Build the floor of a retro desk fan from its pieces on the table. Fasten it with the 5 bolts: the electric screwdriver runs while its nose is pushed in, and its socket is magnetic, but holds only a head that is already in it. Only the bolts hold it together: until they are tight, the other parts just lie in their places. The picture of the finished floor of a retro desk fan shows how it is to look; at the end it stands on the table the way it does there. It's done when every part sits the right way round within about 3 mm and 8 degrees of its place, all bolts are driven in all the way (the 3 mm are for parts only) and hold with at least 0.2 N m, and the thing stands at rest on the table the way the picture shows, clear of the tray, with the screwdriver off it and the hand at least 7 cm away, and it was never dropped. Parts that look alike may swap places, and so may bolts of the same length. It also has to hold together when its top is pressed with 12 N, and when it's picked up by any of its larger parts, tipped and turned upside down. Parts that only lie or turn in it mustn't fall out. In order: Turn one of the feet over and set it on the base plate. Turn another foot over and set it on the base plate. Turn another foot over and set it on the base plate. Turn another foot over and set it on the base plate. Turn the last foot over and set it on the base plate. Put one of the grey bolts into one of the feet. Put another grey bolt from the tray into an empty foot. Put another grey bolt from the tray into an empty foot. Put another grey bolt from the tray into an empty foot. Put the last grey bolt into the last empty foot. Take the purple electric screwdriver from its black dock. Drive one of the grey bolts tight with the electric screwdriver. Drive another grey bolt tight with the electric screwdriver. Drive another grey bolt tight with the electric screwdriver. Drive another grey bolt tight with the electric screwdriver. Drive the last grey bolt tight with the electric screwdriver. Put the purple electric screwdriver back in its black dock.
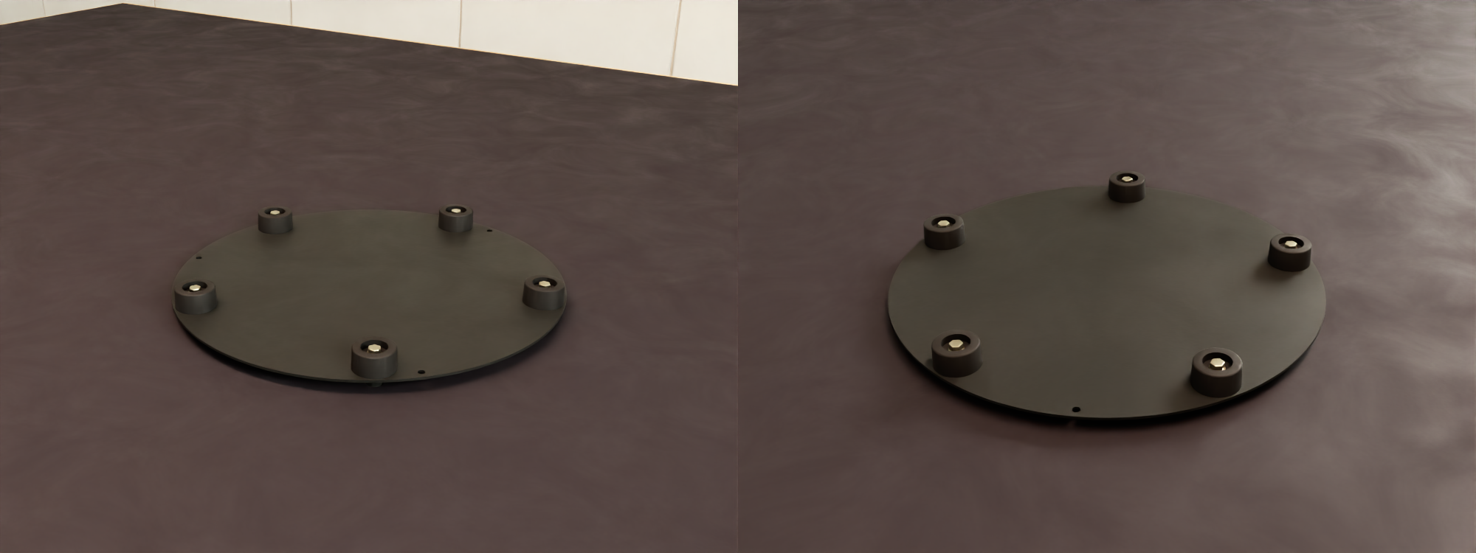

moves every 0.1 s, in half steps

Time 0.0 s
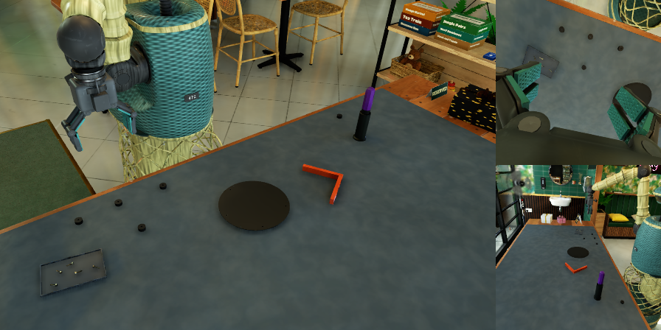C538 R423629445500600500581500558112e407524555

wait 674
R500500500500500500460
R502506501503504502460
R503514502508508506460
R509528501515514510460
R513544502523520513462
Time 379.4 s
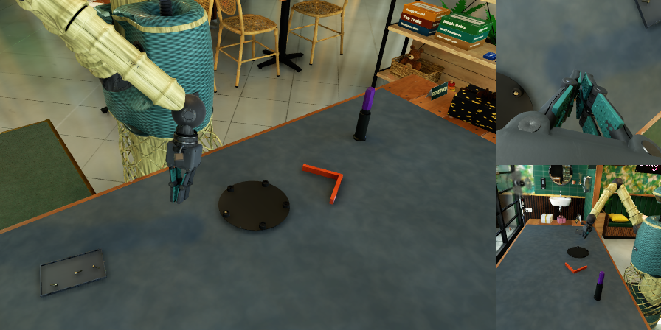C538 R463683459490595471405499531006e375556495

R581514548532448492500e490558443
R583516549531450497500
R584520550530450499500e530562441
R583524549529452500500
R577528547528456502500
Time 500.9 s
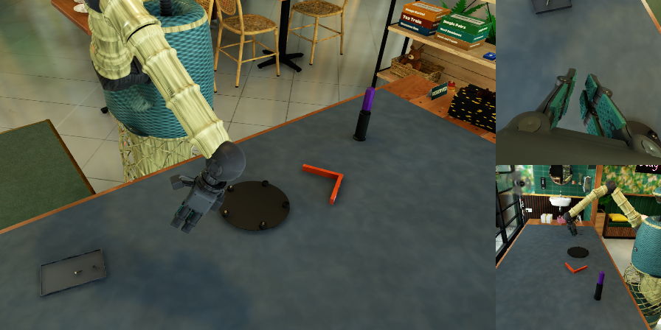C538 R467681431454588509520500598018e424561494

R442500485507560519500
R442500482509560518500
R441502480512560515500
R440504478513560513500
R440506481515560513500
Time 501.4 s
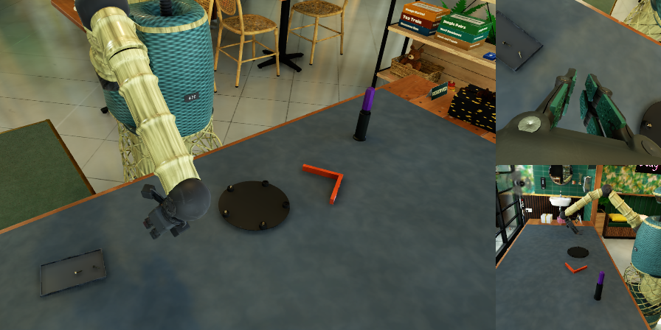C538 R449681425458578547574500567018e422570485

R443506481517558511500e457546454
R441508480518558510500
R441508480517560507500
R441508480518560505500
R442508478519560503500
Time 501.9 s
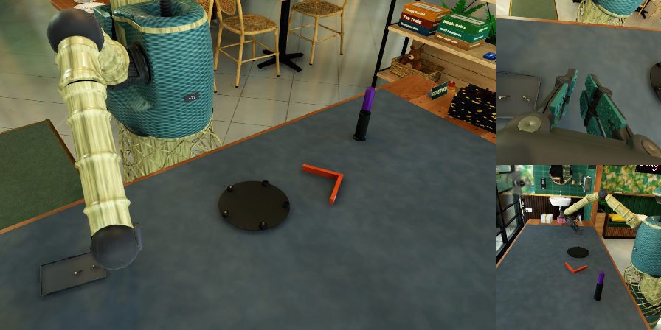C538 R433683419488565575599500516018e407582473

R442512475519560501500
R440514474518558498500
R439514476518560495500
R441516480517560492500
R439518480517560492500
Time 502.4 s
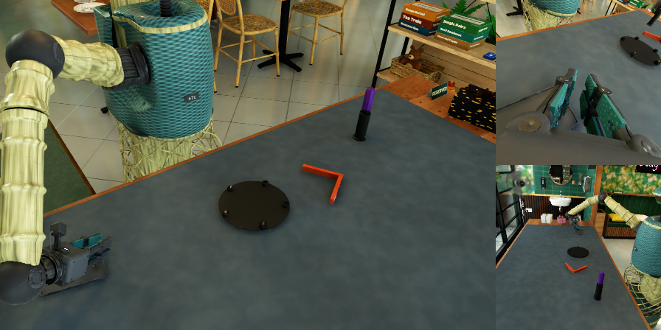C538 R417687412535550579591500459018e384591467

R439518480516558491500
R440520481512556489500
R450518485510546490500
R463518490508536491500
R480514494503522495500
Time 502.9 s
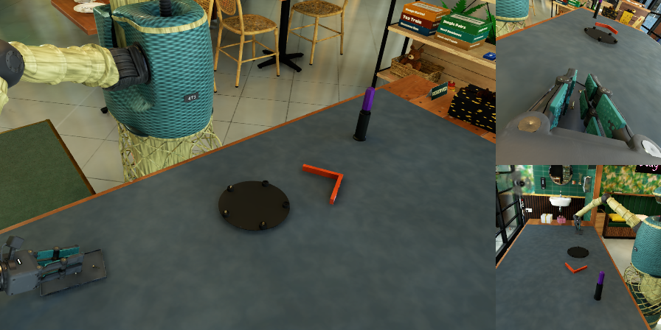C538 R403692407570538561565500424018e360597468

R491508499501510498500
R500502500500504500500
hold
hold
R501498503
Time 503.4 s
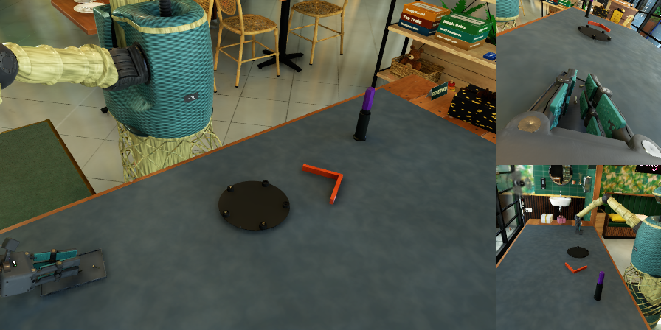C538 R401694407575536555559500419018e358597469

hold
hold
hold
hold
hold
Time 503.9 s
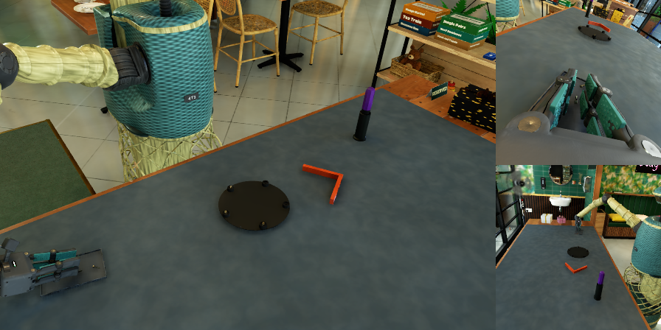C538 R401694407575536555559500419018e358597469

hold
hold
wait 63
R502498501500500500492
R503502499
R504506498
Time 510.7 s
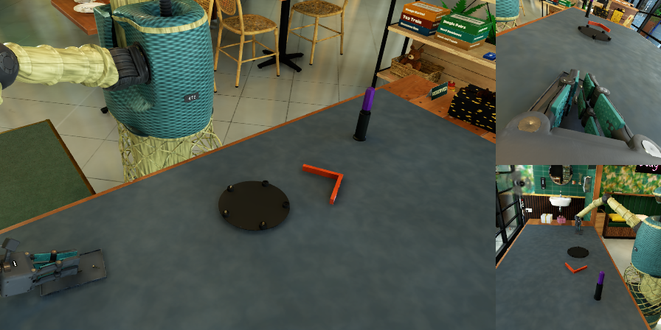C538 R401694407575536555559500419009e358597468

R505510496500498500500
R504512498
R503510499
R502506501
hold
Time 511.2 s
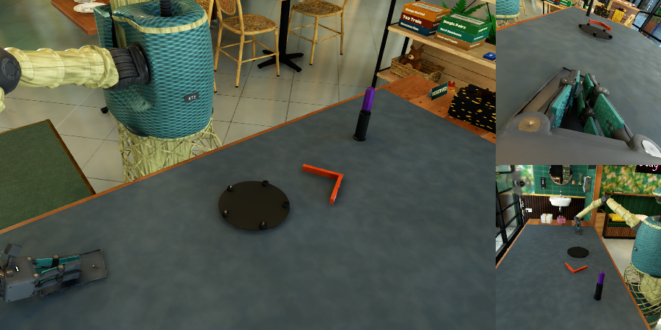C538 R401697406575536556560500420010e359600467

hold
R502500501500500500497
hold
R501500503500500500497
hold
hold
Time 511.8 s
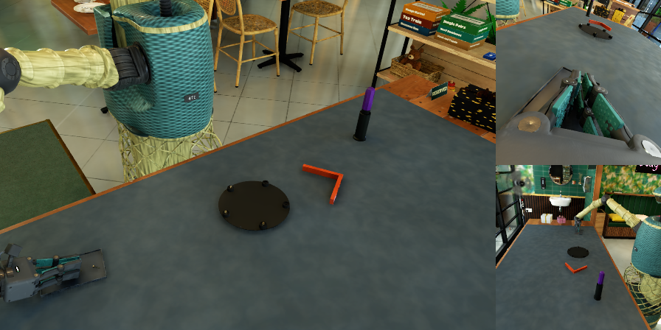C538 R402697406575535556560500420007e359600467

hold
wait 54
R502494501499498502500
R506488502499494502500
R517480507498486503500
R529478515494476505500
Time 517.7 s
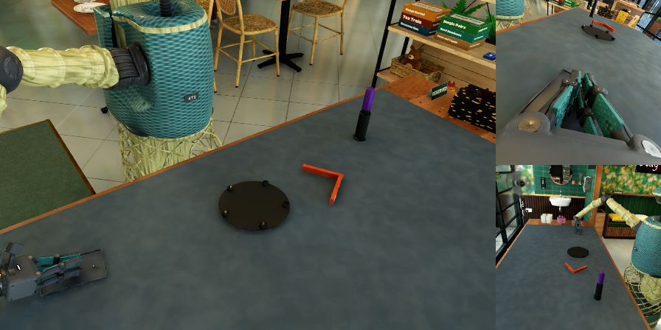C538 R403695406571537560564500423007e361599467

R544474525491462506500
R554472534489450509500
R560476536488444511500
R563478538486440510500
R562480540484438506500
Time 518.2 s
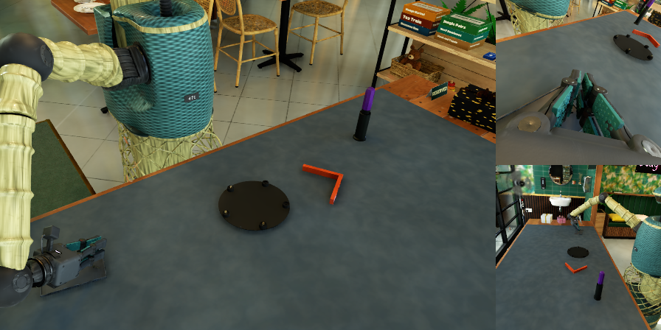C538 R417689415535549580592500460007e383591467

R560482540483436503500
R561484542483438503500
R564486541482438502500
R560488540483438500500
R557488541482438498500
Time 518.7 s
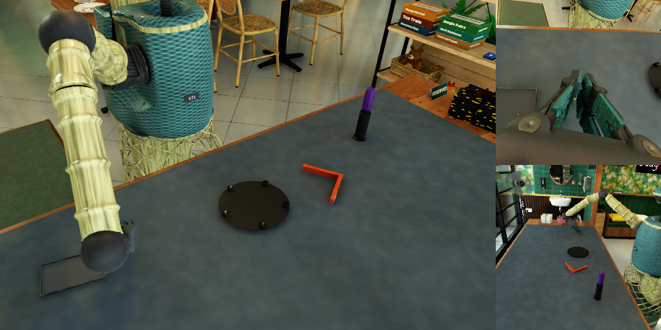C538 R433685426486562577598500518007e406580474

R556488543483438493500
R553488546484438492500
R552490545486438493500
R551494542487440491500
R551494542487440487500
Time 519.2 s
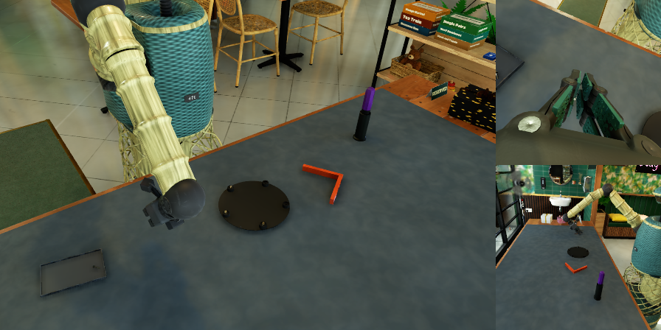C538 R448683438453574548571500570007e421566488

R550492544488438485500
R550490544491440484500
R550492541493440486500e499458545
R549496538494440484500
R547500537496440481500
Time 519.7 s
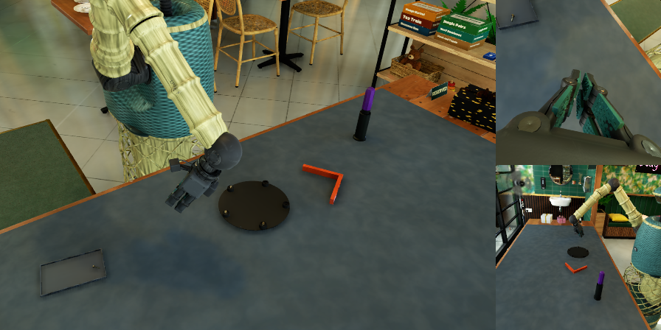C538 R462682449447584511520500598007e423554502

R547500537498440482500
R549498535501440484500
R549500535504440483500
R548504533505440482500e458490498
R548504533507440483500
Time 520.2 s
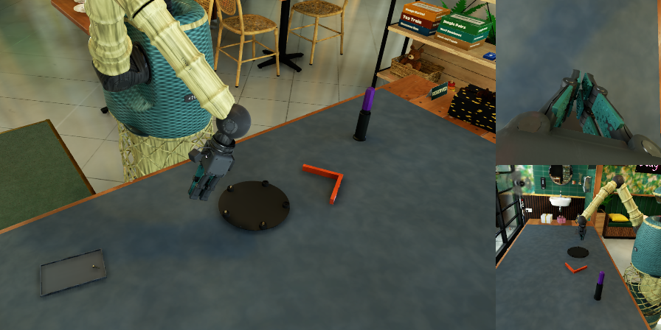C538 R475682459463592485462500593007e417548507

R551506535508440484500
R552506533510440485500
R552504530513438487500
R551506528515440488500e457530454
R555508530515440488500
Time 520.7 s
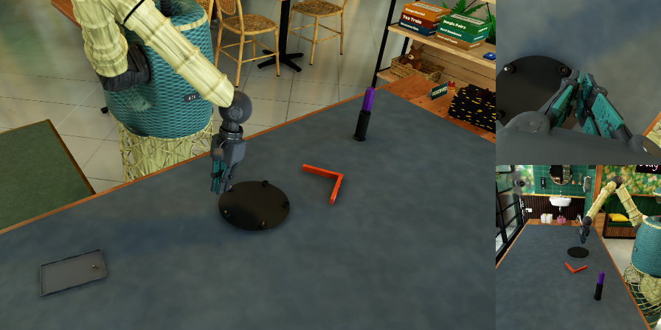C538 R490683468486597480417500556007e407551500

R557510529516440491500
R557510529516440494500
R559512530518440495500
R558512532519440496500e500562440
R561512534519438501500
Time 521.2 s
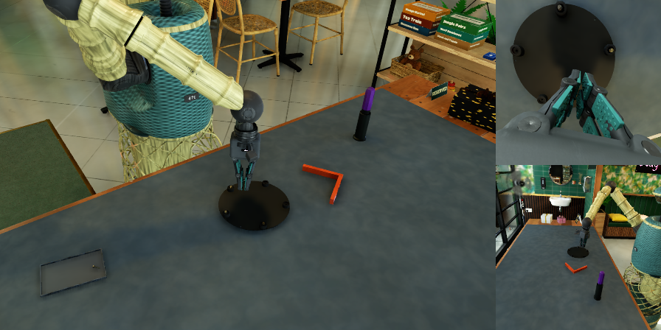C538 R506686477500600492400500501007e405564487

R562514533518440502500
R560518533518442502500
R555522533517446504500
R544522525511458505500e542552473
R534520521508468503500
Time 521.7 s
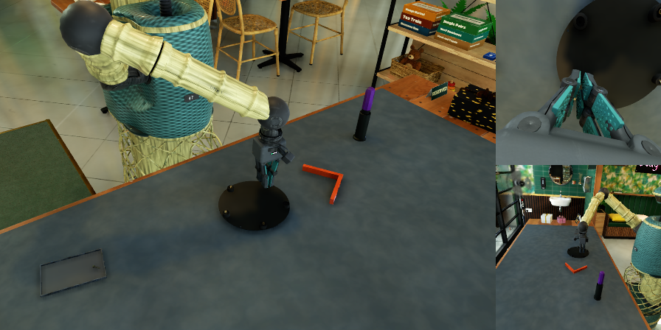C538 R521691485496600506413499451007e416579477

R520514513506482502500
R510510507502492501500
R503506502500498500500
hold
hold
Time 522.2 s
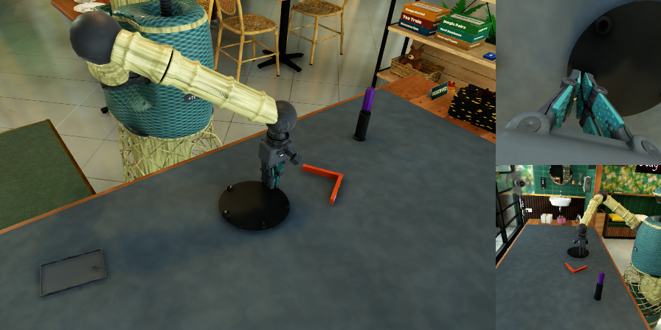C538 R524693487495600508418500443007e420583475

hold
hold
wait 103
R501502503
R501506503
R501506503
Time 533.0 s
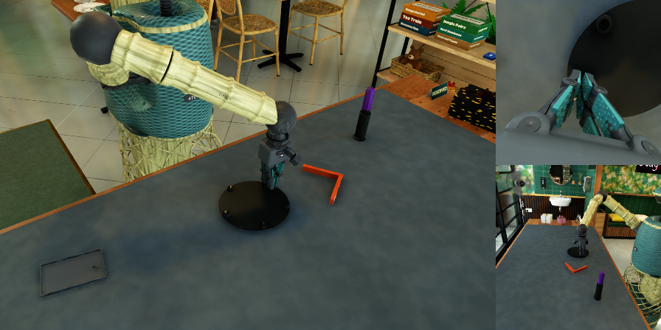C538 R524694488495600508418500443007e420583475

R502504501
R500502500
R500502500
R500502500
hold
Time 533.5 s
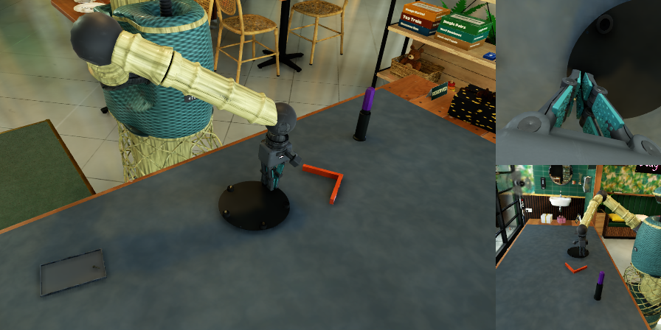C538 R524695487495600508418500443007e420583475

hold
R501500503
hold
R500500500
hold
R500502500
R502504501
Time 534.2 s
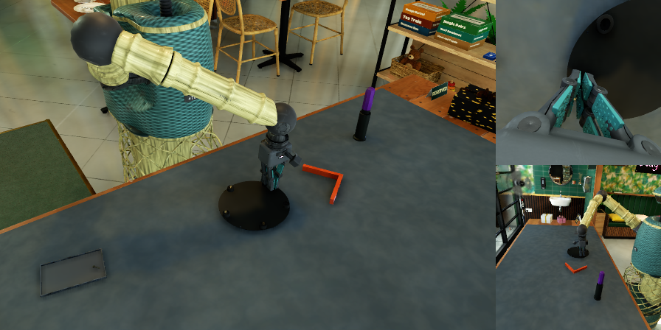C538 R524695488495600508418500443007e420583475

hold
R500504500
R499502502
R497502501
hold
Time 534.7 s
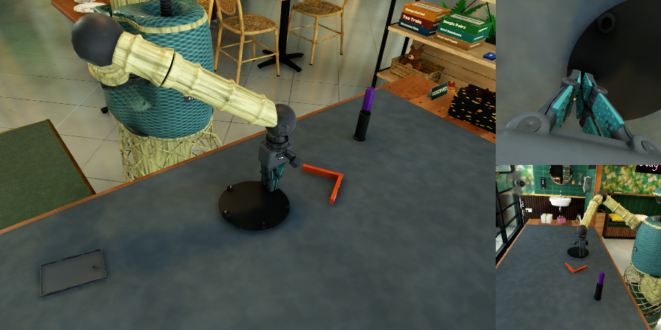C538 R524696488495600508418500443007e421584475

hold
hold
hold
hold
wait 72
R501498498
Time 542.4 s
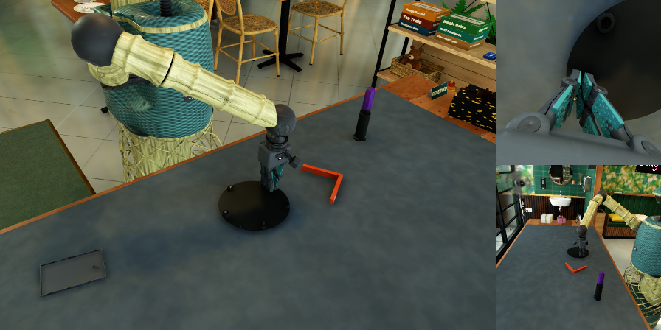C538 R524696488495600508418500443007e420584475

hold
hold
R502500501
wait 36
R499500502
hold
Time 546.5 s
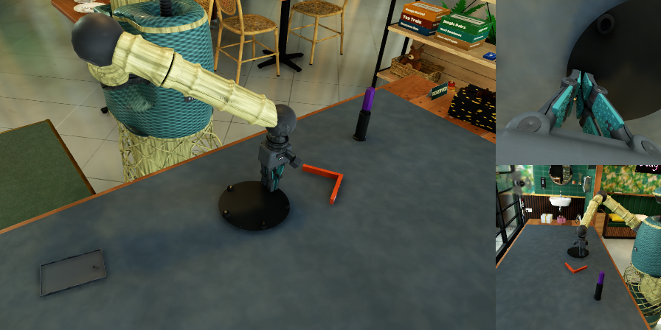C538 R524696487495600508418500443007e421584475

hold
hold
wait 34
R500500500500500500505
hold
hold
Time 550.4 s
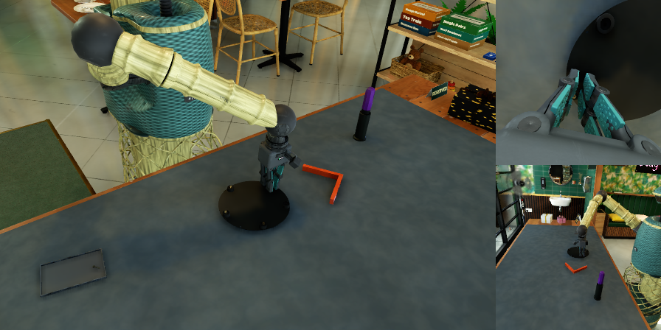C538 R524696487495600508418500443012e421584475

hold
R500498500500500500509
R502494501
R502488501
R503484502
